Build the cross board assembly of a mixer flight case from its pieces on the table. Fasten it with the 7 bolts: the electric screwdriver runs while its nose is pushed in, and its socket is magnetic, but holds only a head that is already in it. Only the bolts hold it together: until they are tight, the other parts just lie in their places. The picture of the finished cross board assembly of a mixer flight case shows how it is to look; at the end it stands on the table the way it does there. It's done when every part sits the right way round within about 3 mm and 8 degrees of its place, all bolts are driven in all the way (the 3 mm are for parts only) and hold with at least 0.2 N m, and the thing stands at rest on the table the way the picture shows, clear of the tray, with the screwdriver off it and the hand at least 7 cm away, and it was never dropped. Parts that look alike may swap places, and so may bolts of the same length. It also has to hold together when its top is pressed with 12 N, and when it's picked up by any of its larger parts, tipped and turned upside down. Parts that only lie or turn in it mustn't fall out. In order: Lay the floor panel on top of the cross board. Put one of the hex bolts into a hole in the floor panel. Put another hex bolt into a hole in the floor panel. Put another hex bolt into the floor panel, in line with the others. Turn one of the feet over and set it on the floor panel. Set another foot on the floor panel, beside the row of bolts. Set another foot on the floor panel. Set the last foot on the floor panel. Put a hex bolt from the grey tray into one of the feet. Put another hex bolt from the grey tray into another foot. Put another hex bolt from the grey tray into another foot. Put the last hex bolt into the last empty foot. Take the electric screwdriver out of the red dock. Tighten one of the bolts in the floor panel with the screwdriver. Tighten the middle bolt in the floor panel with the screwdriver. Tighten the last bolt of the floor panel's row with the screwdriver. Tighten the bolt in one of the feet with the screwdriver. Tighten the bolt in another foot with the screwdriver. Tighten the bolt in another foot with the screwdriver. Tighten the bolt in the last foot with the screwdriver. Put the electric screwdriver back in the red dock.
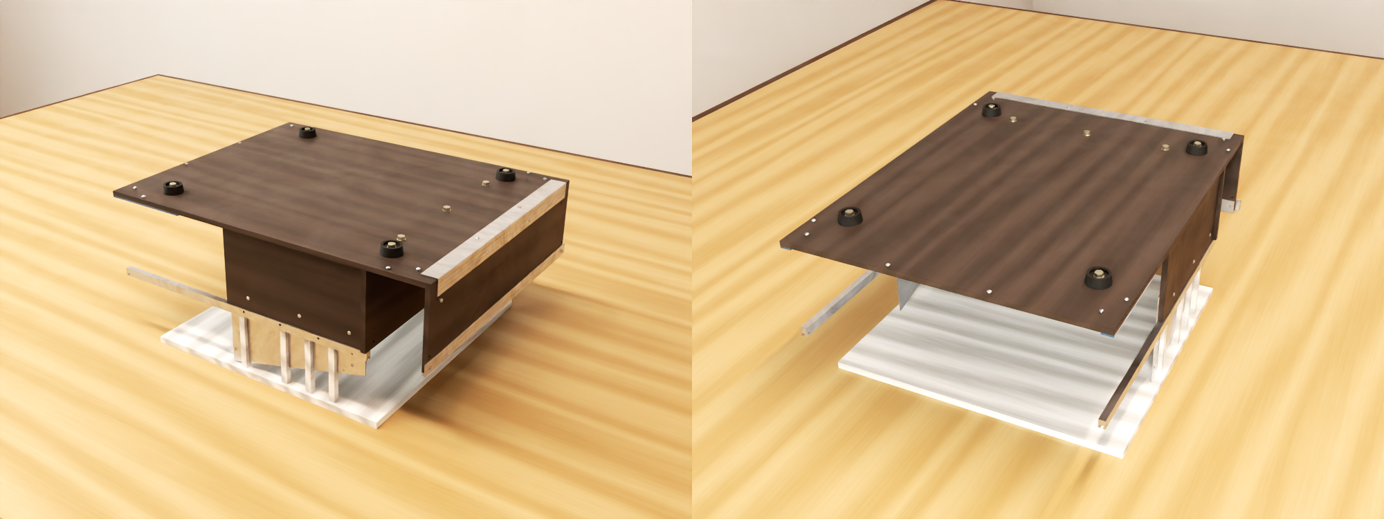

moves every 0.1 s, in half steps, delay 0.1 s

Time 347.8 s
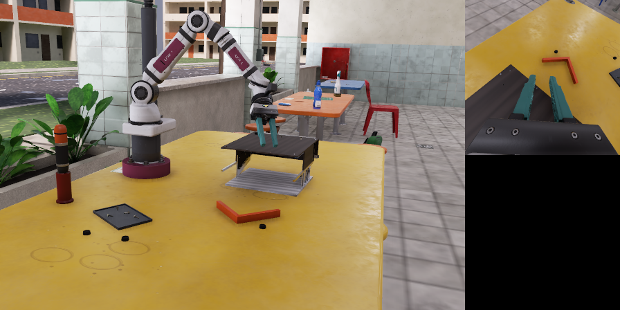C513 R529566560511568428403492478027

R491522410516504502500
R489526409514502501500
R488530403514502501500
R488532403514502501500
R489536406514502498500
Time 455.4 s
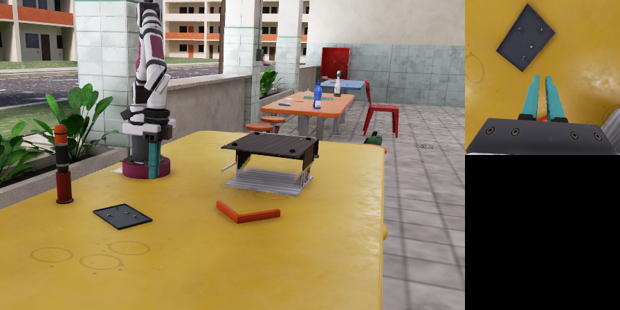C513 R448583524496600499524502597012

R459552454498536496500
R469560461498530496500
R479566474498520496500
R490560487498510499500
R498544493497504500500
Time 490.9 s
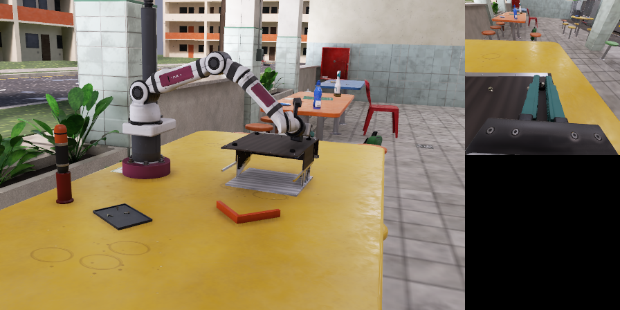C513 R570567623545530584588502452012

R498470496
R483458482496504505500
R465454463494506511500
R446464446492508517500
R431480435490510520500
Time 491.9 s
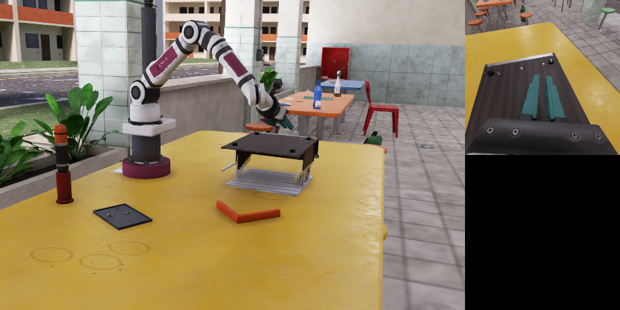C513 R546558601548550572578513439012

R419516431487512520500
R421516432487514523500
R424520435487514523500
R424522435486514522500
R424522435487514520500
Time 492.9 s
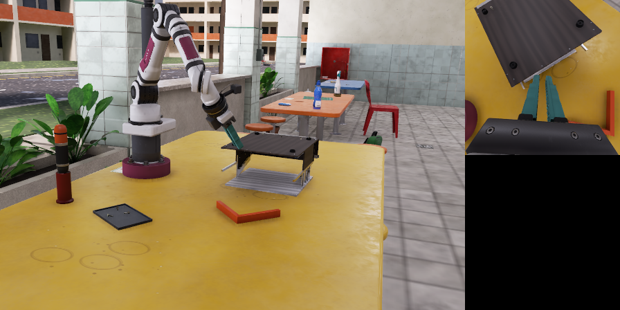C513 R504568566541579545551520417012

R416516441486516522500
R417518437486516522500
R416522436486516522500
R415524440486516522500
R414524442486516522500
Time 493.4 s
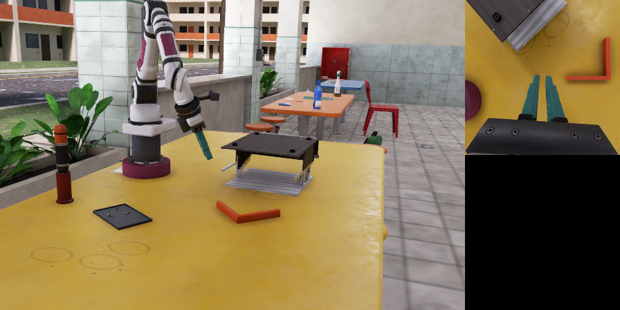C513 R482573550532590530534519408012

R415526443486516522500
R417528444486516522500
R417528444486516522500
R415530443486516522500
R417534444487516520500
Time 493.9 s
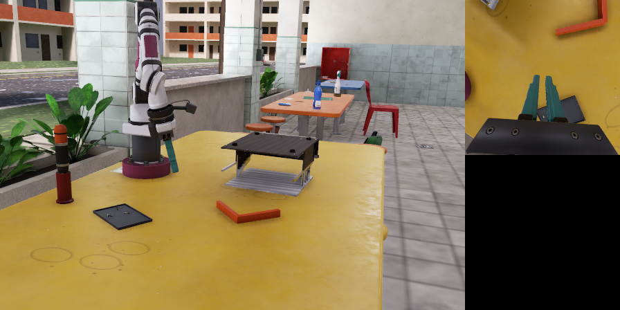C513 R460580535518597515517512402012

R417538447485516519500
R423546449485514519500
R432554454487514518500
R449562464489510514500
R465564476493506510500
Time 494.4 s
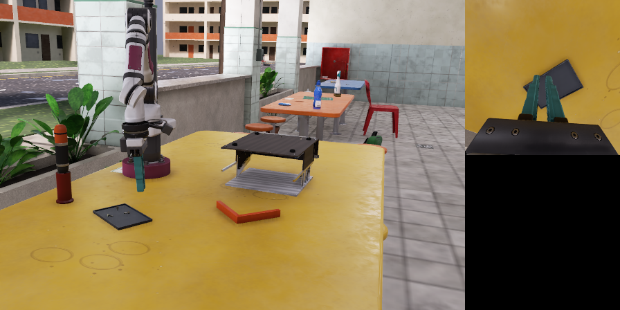C513 R440591522504600503502503400012

R481552488
R491536496
R497520498
R500508500499500502500
hold
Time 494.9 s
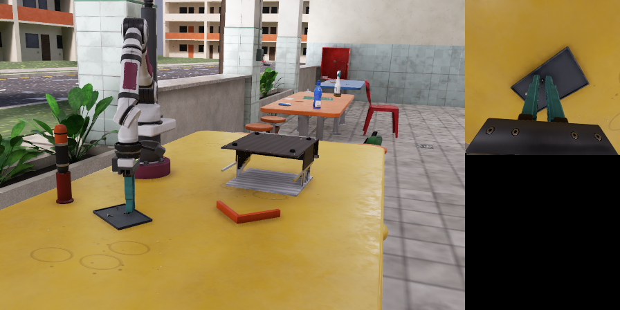C513 R435603519500600501500501400012

hold
hold
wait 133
R498502499500498500500
R498504499500496500500
R501504498500496500500
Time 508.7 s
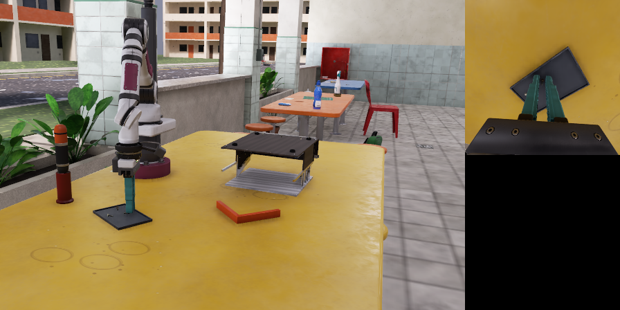C513 R435604519499600500501500400012

R503506500
R502508501500498500500
R500508500
R500506500
R498506499
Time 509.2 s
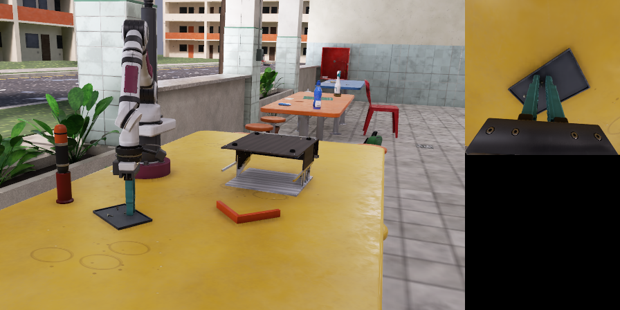C513 R435605518499600500503500400012

hold
hold
R500504500500500500489
hold
hold
hold
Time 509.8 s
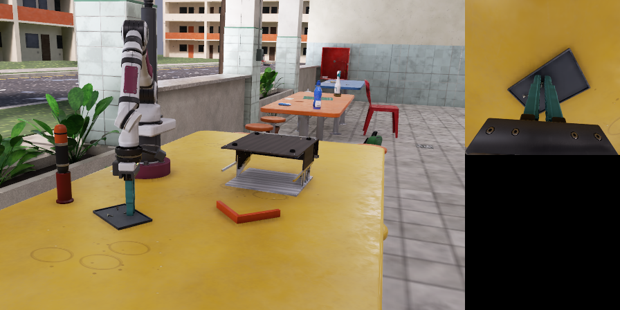C513 R435606518500600500503500400006

R499496502
R500482503
R506464509
R514448521502498497500
R528442536507494490500
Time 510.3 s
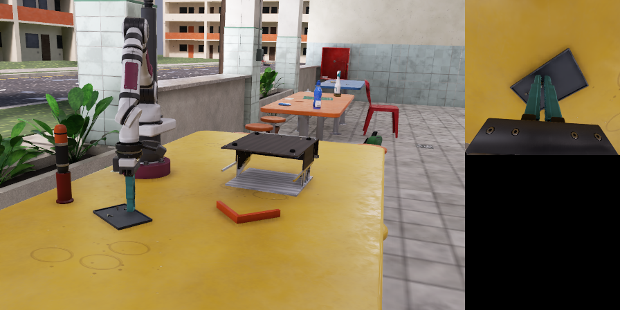C513 R435602519500600500503500400006

R542440554511490486500
R552446564513488482500
R558456572515486481500
R562464574514484478500
R562470574514484478500
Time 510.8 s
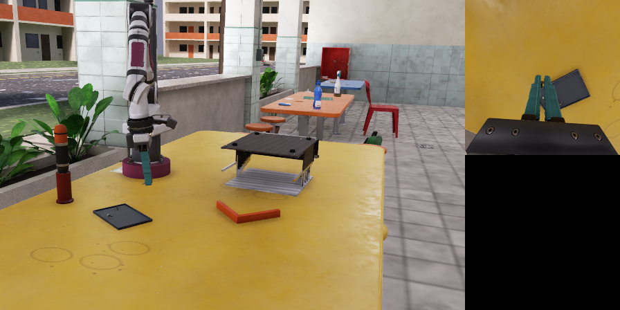C513 R446587533511599508512506401006

R563472576515486476500
R562472577515486476500
R562472580515486476500
R562474580515486476500
R565476580515484476500
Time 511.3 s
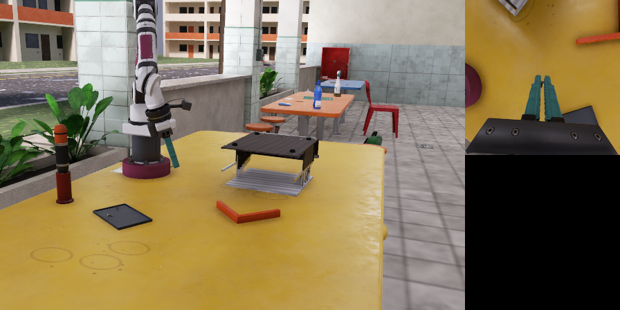C513 R463580554528594521527513405006

R564476581514484475500
R563474583514486475500
R561474584514486475500
R561472584514484475500
R561470582514484475500
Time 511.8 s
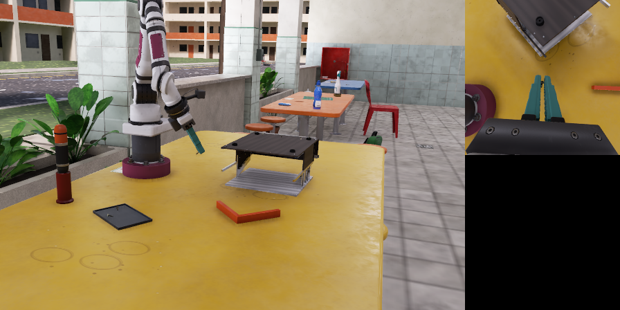C513 R479573576542584536543517411006

R561468579515486476500
R559470578515486476500
R559472578514486475500
R559474580512486474500
R559474580512486474500
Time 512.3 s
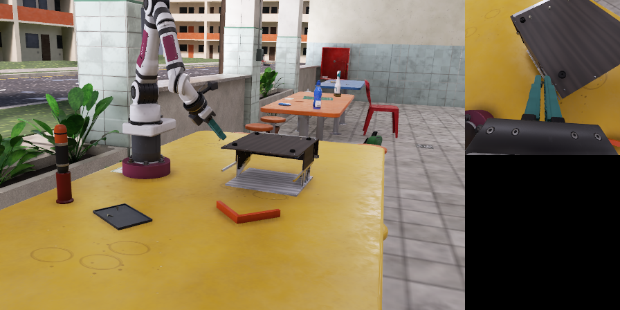C513 R495566597551569551558516420006

R558472582515486474500
R555472582515486474500
R553474583514486475500
R551476584514486475500
R553478583512486474500
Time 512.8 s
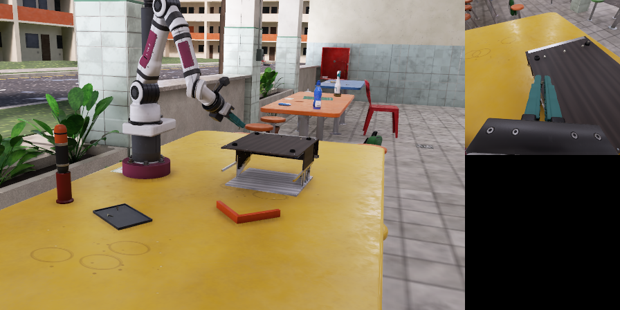C513 R511559619556552564571510430006

R554488581512488474500
R555506577511488476500
R544524561510490480500
R525538537507496488500
R511538516
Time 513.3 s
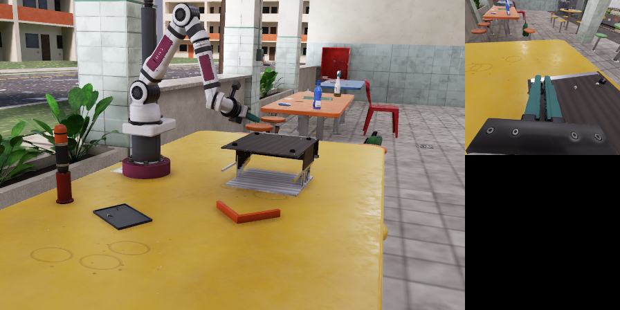C513 R524559639557533576580501440006

R504528505501500498500
R500516500
R500506500
hold
hold
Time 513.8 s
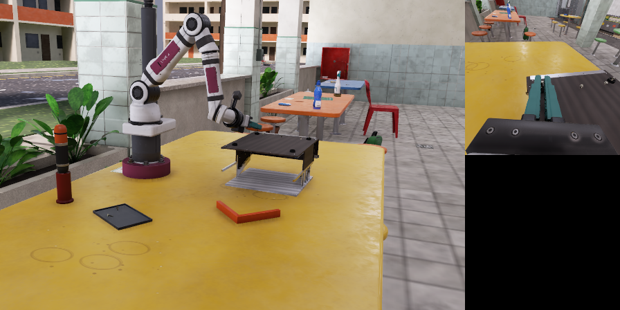C513 R526565641557530576580500440006

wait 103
R500502500
R500504497499502502500
R500506497
hold
hold
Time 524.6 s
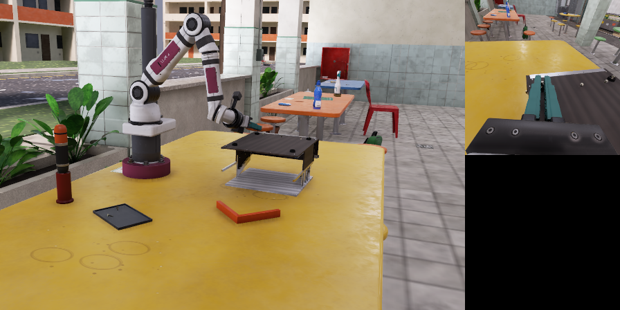C513 R526566641558531576579501439006

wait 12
R500504500
R500508500
hold
R500504500
hold
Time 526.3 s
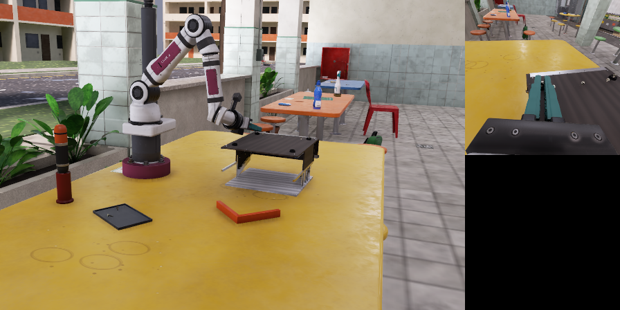C513 R526567641558531576579501439006

R500502500
hold
hold
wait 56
R500500500500500500514
R500500500500500500506
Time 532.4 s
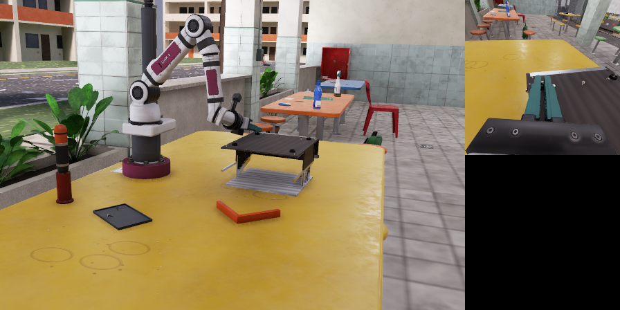C513 R526568641558531576579501439006

hold
hold
R500494500
R500480500
R493466492497498500500
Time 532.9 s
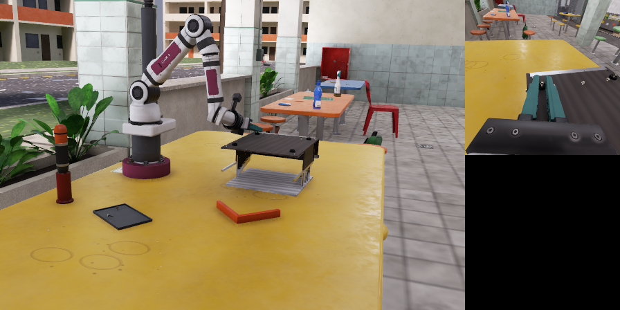C513 R526567641558531576579501439012

R476458472490494500500
R458464453483490499503
R444484438476486502500
R434504428475484503497
R431516422475484503500
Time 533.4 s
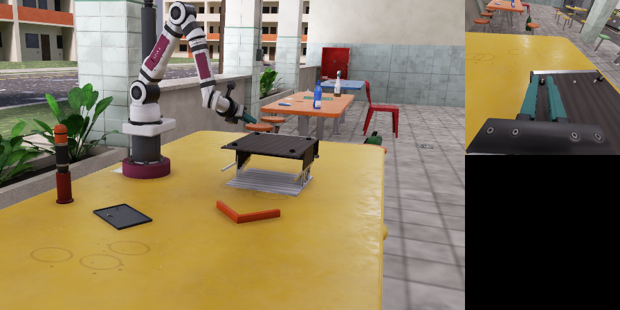C513 R517559632553540575583494444015

R432520424472484504500
R433524426472482504500
R430524427471482505500
R431522422472484507500
R431522420472484507500
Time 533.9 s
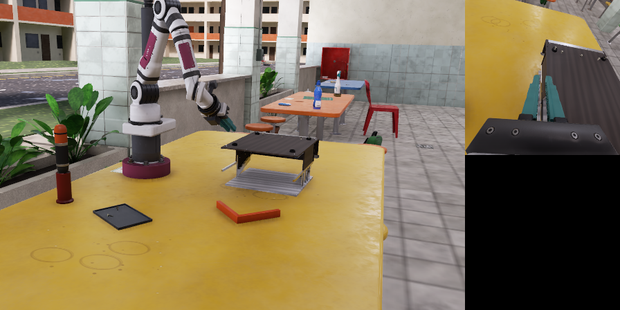C513 R499564612542559569590484459011

R429526421474482505500
R430528424474482505500
R431528425472484507500
R432526424472484507500
R431522425472484507500
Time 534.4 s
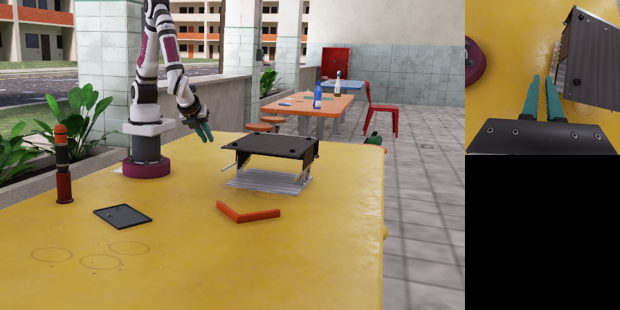C513 R480570591530576558595480476011

R430522424472482507500
R430522424474482508500
R432522424474484508500
R434522422474484508500
R434522422474484508500
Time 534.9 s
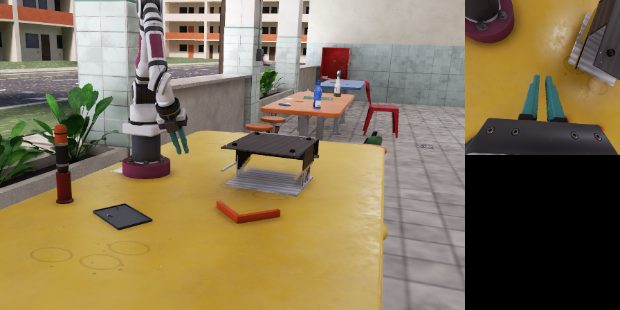C513 R462576571520588542598481495011

R433522419473482509500
R432522418473482509500
R432522421474484508500
R432524424474484508500
R432528424474484508500
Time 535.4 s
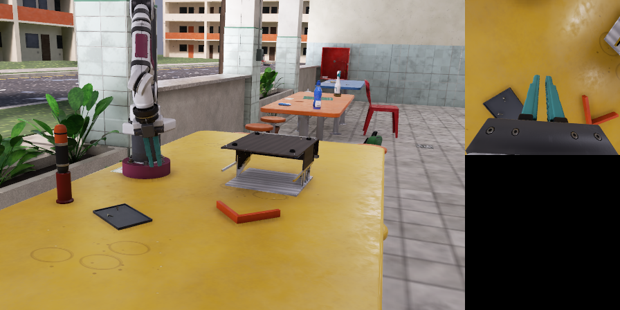C513 R444581550509597523598487513011

R431536425476484509500
R434544428477484507500
R444554438480486507500
R461562453484490505500
R476560472489494504500
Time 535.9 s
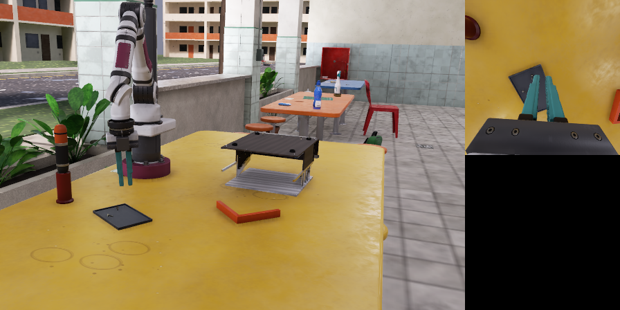C513 R428592531502600505596497527011

R488550486492496504500
R495534494496498502500
R500516497
hold
hold
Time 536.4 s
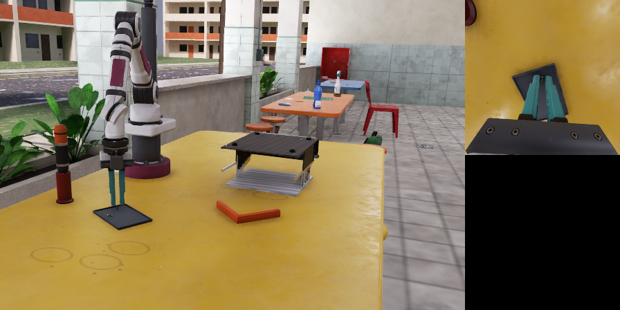C513 R424602527500600500595500531011

hold
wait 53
R500502500
R500506500500502500500
R500508500500504500500
R500510500
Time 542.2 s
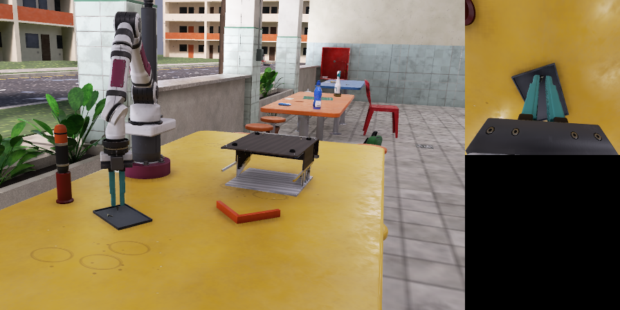C513 R424603527500600500595500530011

R498510499500502500500
R498508499
R500506500
hold
hold
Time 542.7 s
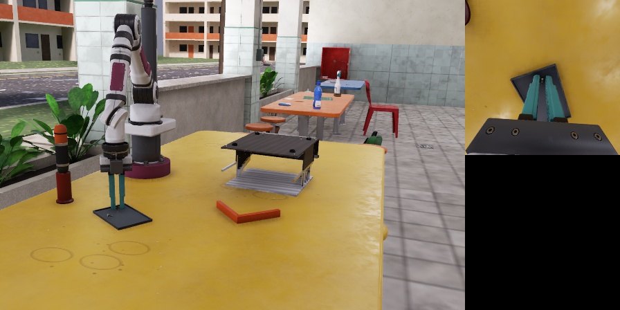C513 R424605527500600500596500528011

R500500500500500500489
hold
hold
hold
hold
R503498500500498500500
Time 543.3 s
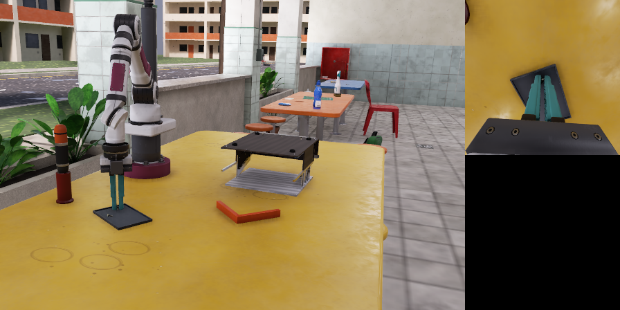C513 R424605527500600500596500528006

R507496498
R510498497500498500500
R508502499500498500514
R506502499500498500505
hold
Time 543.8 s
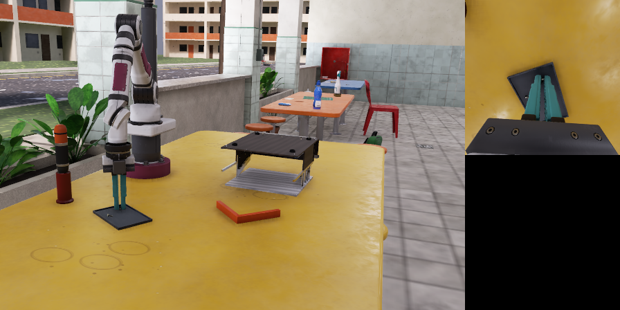C513 R426605526500600500595500530006

hold
hold
R497494500
R496490502
R497490508
R496492512500500500504
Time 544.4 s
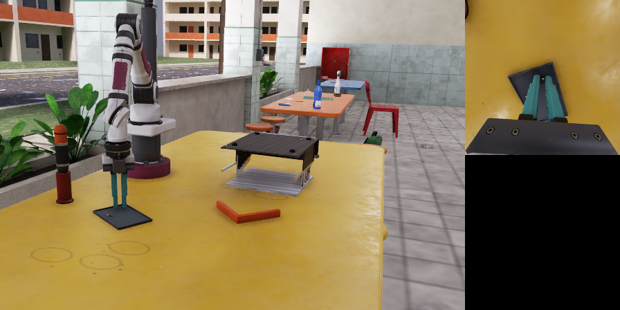C513 R426604527500600500595500530011

R497496510
hold
R500500500
R500500500500500500497
R500500500
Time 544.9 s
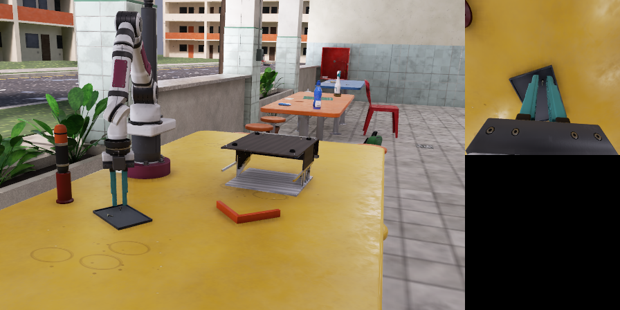C513 R425603528500600499595500530015

hold
hold
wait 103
R500502500500502500500
R502506501
R502508501500502500500
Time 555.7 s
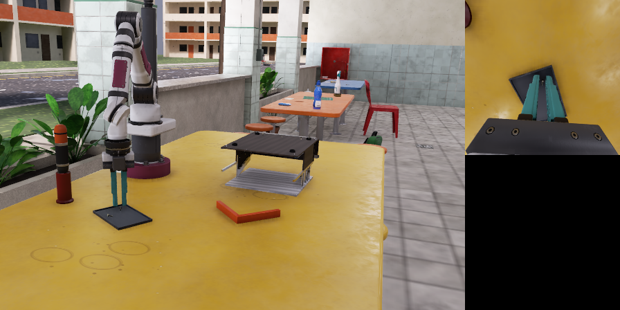C513 R425603528500600499596500530012

R499510502
R497510500
R500508500
hold
R500502500500500500488
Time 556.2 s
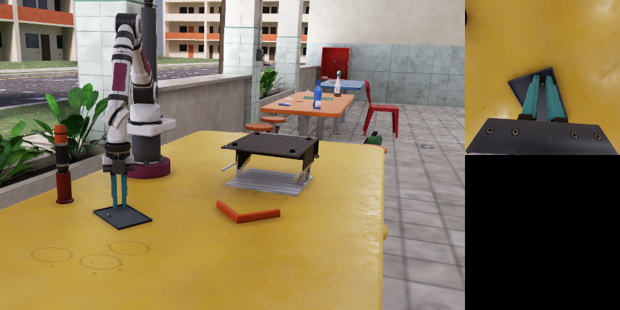C513 R425606528500600499596500529012

hold
hold
hold
R500500500
R500486500
R502468501
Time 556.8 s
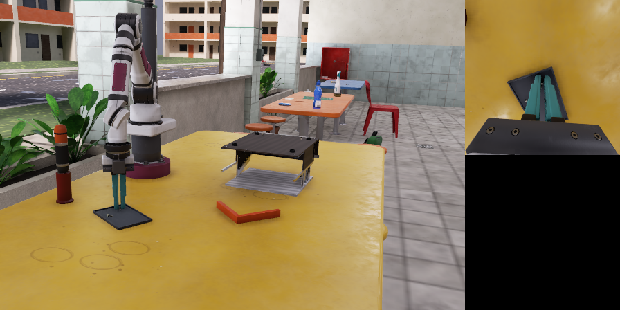C513 R425605529500600500596500529006

R516450505504502498500
R536438509510506497500
R555436517518510496500
R572440524524514495500
R584452529526516492500
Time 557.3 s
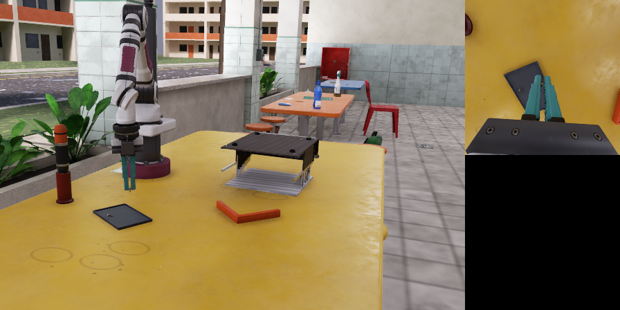C513 R434591531502600508597497524006

R590462533529516492500
R591468539530518490500
R590468541530518490500
R594470539532518491500
R598470537532518491500
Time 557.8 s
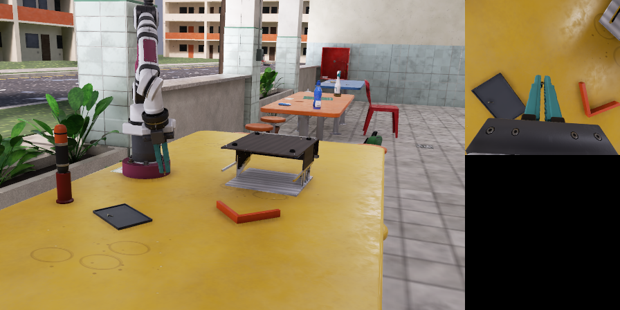C513 R460580542511594534599486504006

R598470537532518491500
R596466535532518491500
R595464534532518491500
R593464530532516491500
R592466527532518491500
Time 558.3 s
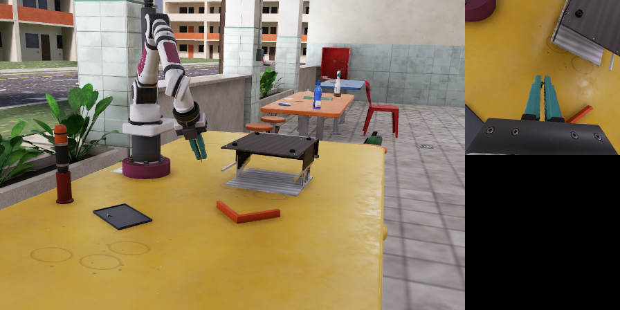C513 R482572550522582553598483487006

R592470527532518494500
R596470533533518493500
R599470535533516493500
R599468535533516493500
R601468536533518493500
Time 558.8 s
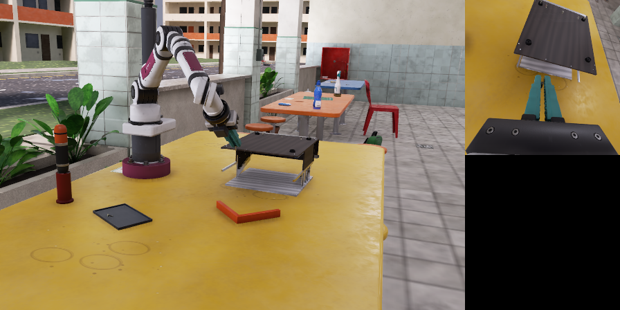C513 R507563558533562571594485469006

R600466533533518493500
R599468532535516494500
R597472531536516492500
R598482529536516492500
R593500526535514494500
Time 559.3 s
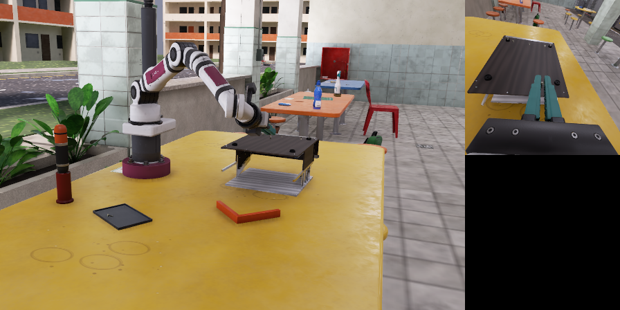C513 R536555568547534581588494452006

R583520523532514494500
R556536515524512495500
R530544507512508497500
R510538503
R503528500
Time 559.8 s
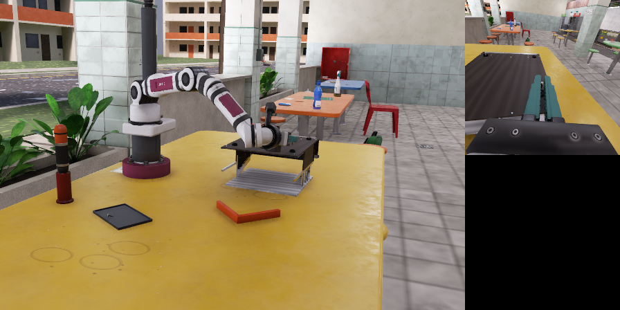C513 R548563571553518583584500446006

hold
R500504500
hold
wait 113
R500502500502500501500
R502502501503500502500
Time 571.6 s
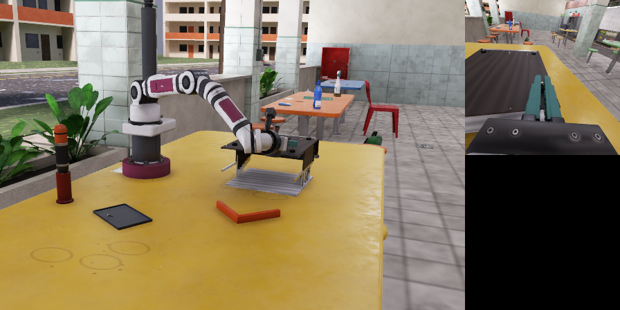C513 R548565571553519583584500446006

hold
hold
hold
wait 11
R500504500
R500508500
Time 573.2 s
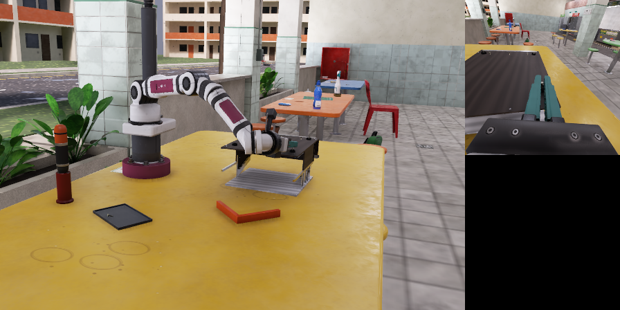C513 R549565572553518583584501446006

R500508500
hold
R500502500
R500502500
hold
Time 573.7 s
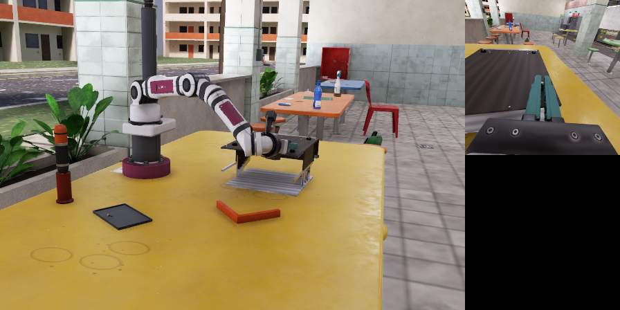C513 R549567572553518583584501446005

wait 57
R500500500500500500515
R500500500500500500507
hold
hold
hold
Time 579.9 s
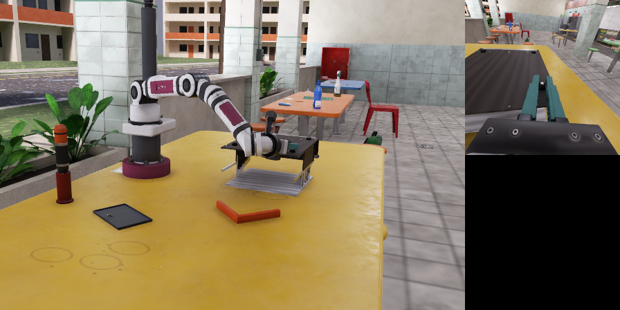C513 R549567572553518583584501446012

hold
R500496500
R498482499
R492466497498498499500
R473454492490492497500
